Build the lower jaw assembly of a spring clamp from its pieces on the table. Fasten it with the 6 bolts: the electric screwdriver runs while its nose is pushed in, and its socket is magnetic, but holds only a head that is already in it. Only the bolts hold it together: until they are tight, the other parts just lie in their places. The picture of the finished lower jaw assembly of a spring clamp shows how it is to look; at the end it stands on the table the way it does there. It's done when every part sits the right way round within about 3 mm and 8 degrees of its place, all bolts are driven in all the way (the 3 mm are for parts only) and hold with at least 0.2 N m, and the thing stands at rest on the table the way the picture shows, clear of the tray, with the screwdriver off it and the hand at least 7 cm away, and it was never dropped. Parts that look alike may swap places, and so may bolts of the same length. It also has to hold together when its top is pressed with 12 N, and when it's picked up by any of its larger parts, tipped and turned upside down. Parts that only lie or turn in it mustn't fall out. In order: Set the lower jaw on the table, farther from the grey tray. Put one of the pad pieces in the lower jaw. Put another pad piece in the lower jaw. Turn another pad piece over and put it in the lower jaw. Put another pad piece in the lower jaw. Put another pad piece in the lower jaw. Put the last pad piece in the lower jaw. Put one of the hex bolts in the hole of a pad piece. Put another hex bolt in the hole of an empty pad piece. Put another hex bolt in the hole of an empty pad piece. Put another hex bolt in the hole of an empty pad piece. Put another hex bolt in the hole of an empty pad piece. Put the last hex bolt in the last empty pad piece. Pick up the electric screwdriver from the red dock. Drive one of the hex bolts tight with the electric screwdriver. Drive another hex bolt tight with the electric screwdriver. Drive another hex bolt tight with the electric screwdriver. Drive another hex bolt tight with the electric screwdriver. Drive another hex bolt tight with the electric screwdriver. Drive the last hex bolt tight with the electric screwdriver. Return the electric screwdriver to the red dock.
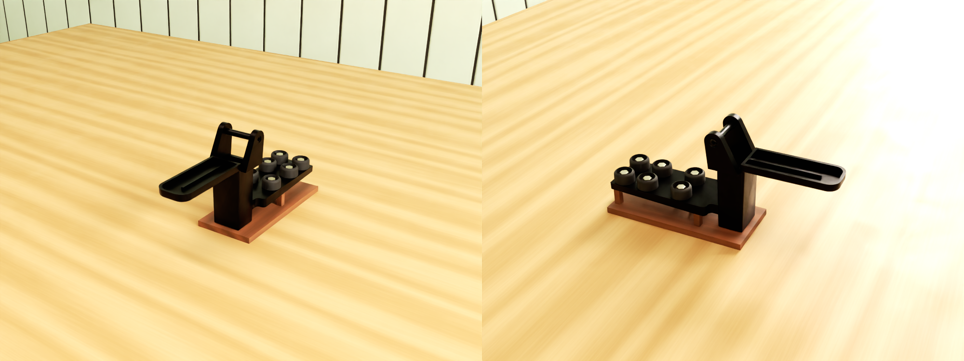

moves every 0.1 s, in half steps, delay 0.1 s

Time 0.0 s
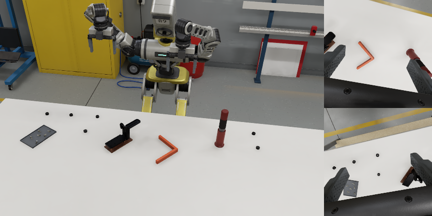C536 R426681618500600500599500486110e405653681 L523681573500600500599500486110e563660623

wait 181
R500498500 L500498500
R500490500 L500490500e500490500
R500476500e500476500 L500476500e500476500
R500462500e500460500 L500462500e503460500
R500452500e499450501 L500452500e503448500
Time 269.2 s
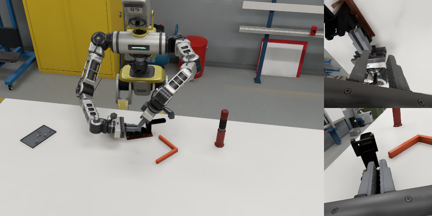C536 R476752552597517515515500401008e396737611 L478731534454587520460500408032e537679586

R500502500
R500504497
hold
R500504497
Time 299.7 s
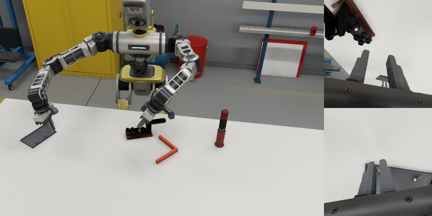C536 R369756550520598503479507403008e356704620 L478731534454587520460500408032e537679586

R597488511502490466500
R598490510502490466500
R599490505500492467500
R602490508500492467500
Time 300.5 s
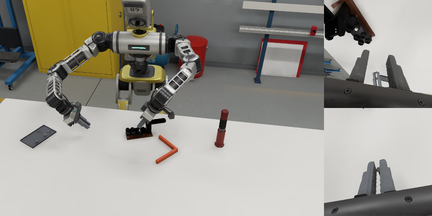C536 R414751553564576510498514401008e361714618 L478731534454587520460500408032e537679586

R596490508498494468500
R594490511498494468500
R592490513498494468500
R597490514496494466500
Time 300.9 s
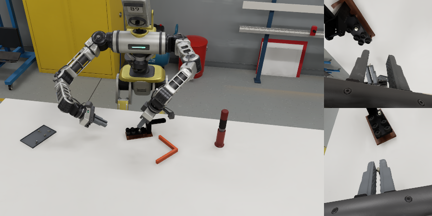C536 R436748555580558513507512401008e368721617 L478731534454587520460500408032e537678586

R602490514496494466500
R604492512496496466500
R599492511496498466500
R589494510498498470500
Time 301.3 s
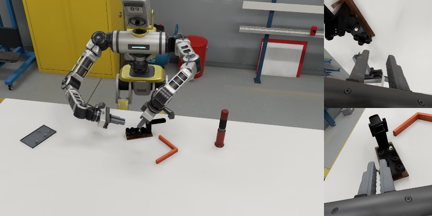C536 R458746558592536514513506401008e377730616 L478731534454587520460500408032e537678586

R577496509496498475500
R554504507497498483500
R535512503498500490500
R517520502500500494500
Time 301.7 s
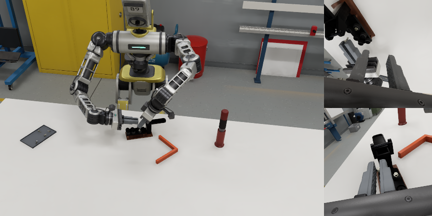C536 R473746559597521515515501401008e388737616 L478731534454587520460500408032e537678586

R503522500
R499516499
R500510500
R501506501
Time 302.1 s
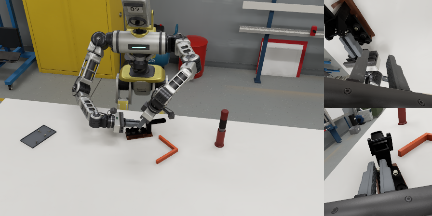C536 R475750559597519515515501401008e390739616 L478731534454587520460500408032e537678586

hold
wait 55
R499500499
R500502497500500497500
R500504497500500494500
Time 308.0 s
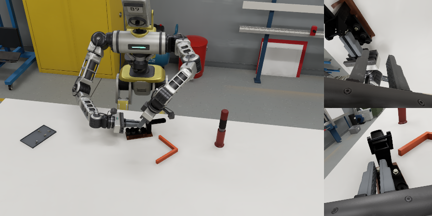C536 R475751559597519515515501401008e390739616 L478731534454587520460500408032e537678586

R499504499
R499504499
R501502499
R503502497
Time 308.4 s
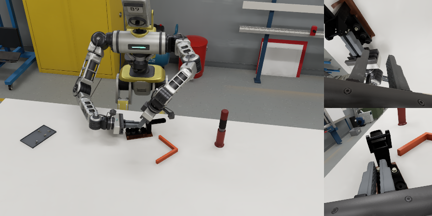C536 R474751559597517515515500401008e391739616 L478731534454587520460500408032e537678586

R504502498
R501502501
R500502503
R499502504
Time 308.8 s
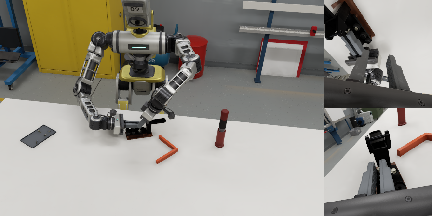C536 R475751559597517515515500401008e392739616 L478731534454587520460500408032e537678586

R497502503
R496502502
R496502502
R496500499
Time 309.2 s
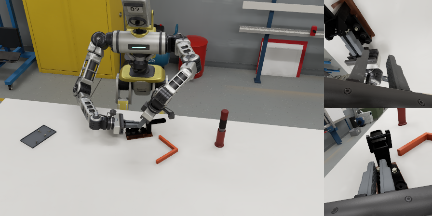C536 R474751559598516515515500401008e391739617 L478731534454587520460500408032e537678586

R498498496
R503498494
hold
R504500498
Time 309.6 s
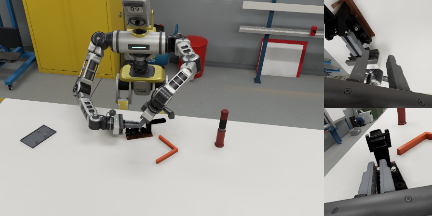C536 R474752559597517515515500401008e391739616 L478731534454587520460500408032e537678586

R504500501
R500500503
R496502502
R497504500
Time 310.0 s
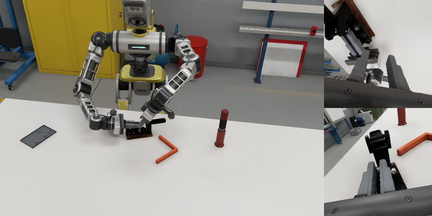C536 R475751559597517515515500401008e391739616 L478731534454587520460500408032e537678586

hold
R499504501
R499504501
hold
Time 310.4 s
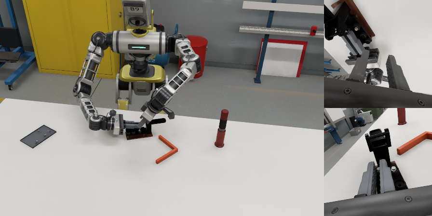C536 R474752559597517515515500401008e391739616 L478731534454587520460500408032e537678586

R500502500
hold
hold
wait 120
R500500500500500500515
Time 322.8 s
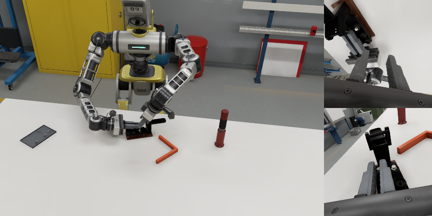C536 R474753559597517515515500401008e391739617 L478731534454587520460500408032e537678586

R500500500500500500505
hold
R499496499
R494490497
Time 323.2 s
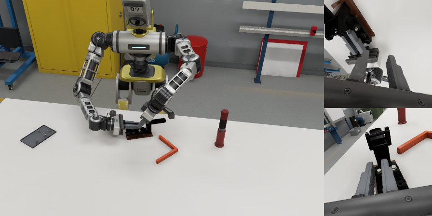C536 R474753559597517515515500401013e391739617 L478731534454587520460500408032e537678586

R487486499506500503500
R477484501514502508500
R460486501526508516500
R445488500537512521500
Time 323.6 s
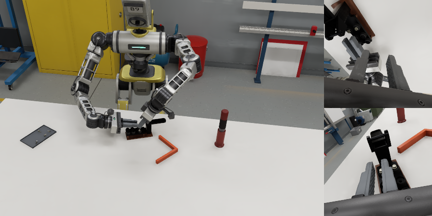C536 R470749559597520515513509401013e389738616 L478731534454587520460500408032e537678586

R429492497550516528500
R418498494562520533504
R412502497565526536500
R412504500563530538500
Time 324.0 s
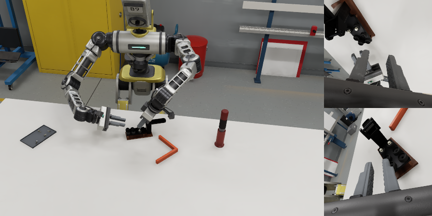C536 R454748558592536513493549413017e376731617 L478731534454587520460500408032e537678586

R414504499563534538500
R414504496562538536500
R415504497561540535500
R417504501558544535500
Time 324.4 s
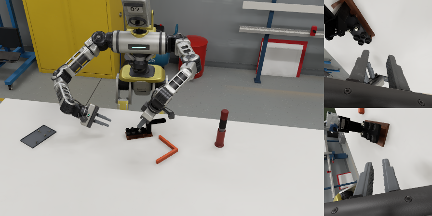C536 R434749558583555511456576451017e365721620 L478731534454587520460500408032e537678586

R414504501555548535500
R412502500552550535500
R414502499549552535500
R415502497548556534500
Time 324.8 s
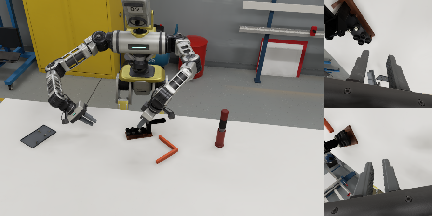C536 R415750558570571508428570505017e357712623 L478731534454587520460500408032e537678586

R415502494544558533500
R415500494541560533500
R416502496538564533500
R416506496535566533500
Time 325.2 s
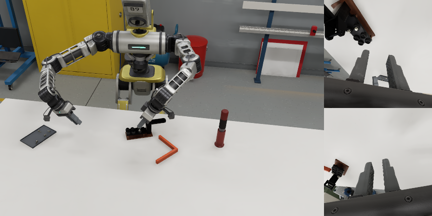C536 R396750558553584506429541558017e353705625 L478731534454587520460500408032e537678586

R415508497531568532500
R411504499526568530500
R409504500524570530500
R409504500521572530500
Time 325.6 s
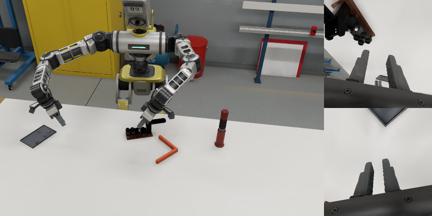C536 R376751557535594503464510593017e351701627 L478731534454587520460500408032e537678586

R412506500517574529500
R414504499511574529500
R417506501508570527500
R424506503505566524500
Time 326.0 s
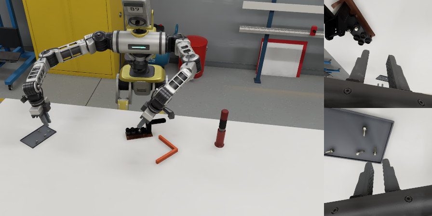C536 R357752558514599501519496598017e349698629 L478731534454587520460500408032e537678586

R438510502503554520500
R455514501500538514500
R475514501500522508500
R489510500500510506500
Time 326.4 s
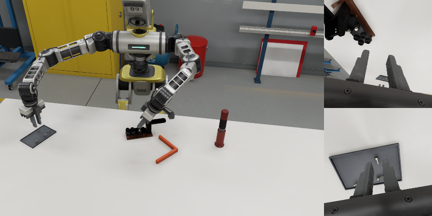C536 R344755558501600500554499584017e348697630 L478731534454587520460500408032e537678586

R499506499
hold
hold
hold
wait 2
